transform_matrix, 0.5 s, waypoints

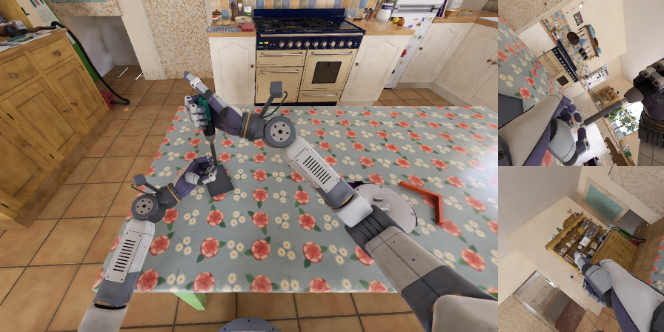R 482 150 1158, -48 87 13, 87 46 15, 0, tips 66 94 80, 22 40 69, 5 38 67, -11 35 64, -27 36 65. L 517 90 955, 5 -98 17, -100 -5 0, 3, tips 18 -34 106, 18 -61 107, 7 -43 71, -10 -41 62, -21 -39 57. Base. Camera 130 0 1372, 68 0 -73, 0 -100 0
right matrix: -0.074 0.872 -0.483 0.482 -0.183 0.464 0.867 0.150 0.980 0.152 0.125 1.158; gripper: 0.000; thumb: 0.066 0.094 0.080; index: 0.022 0.040 0.069; middle: 0.005 0.038 0.067; ring: -0.011 0.035 0.064; little: -0.027 0.036 0.065
left matrix: -0.010 -0.999 0.047 0.517 0.168 -0.048 -0.985 0.090 0.986 -0.002 0.169 0.955; gripper: 0.003; thumb: 0.018 -0.034 0.106; index: 0.018 -0.061 0.107; middle: 0.007 -0.043 0.071; ring: -0.010 -0.041 0.062; little: -0.021 -0.039 0.057
base: 0.000 0.000 0.000

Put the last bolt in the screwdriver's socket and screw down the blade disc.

right matrix: -0.077 0.872 -0.484 0.481 -0.179 0.465 0.867 0.147 0.981 0.153 0.121 1.171; thumb: 0.064 0.095 0.080; index: 0.022 0.041 0.065; middle: 0.005 0.041 0.063; ring: -0.012 0.037 0.059; little: -0.027 0.037 0.063
left matrix: -0.011 -0.999 0.047 0.517 0.168 -0.048 -0.985 0.098 0.986 -0.002 0.169 0.953; gripper: 0.004; thumb: 0.017 -0.034 0.106; index: 0.018 -0.060 0.107; middle: 0.006 -0.043 0.074; ring: -0.010 -0.041 0.065; little: -0.021 -0.039 0.058
